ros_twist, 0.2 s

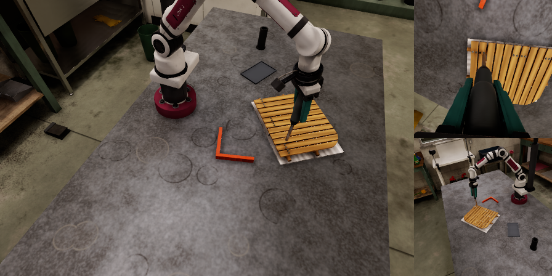R 466 -63 194, 15 10 -98, -57 82 -1, 34. Camera 403 -648 745, -23 56 -79, 93 38 0

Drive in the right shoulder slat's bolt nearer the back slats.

twist: {linear: {x: 0.001, y: 0.006, z: 0.031}, angular: {x: 0.04, y: 0.01, z: -0.05}}
gripper: {position: 0.025}
